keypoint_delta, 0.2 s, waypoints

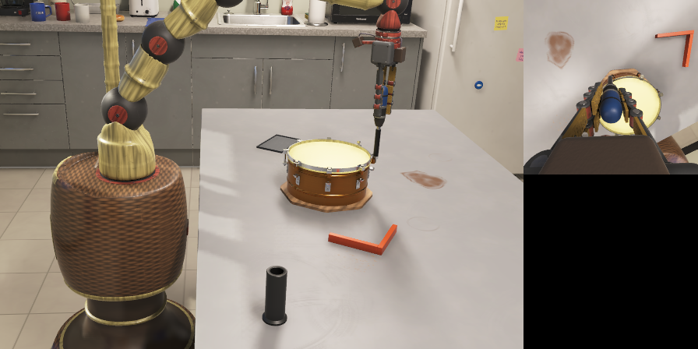R 331 438 1529, 1 100 -1, -50 -1 -86, 30. Base. Camera 694, 1 39 92, 100 -3 0

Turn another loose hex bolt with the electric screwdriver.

R501506500480501474509500525
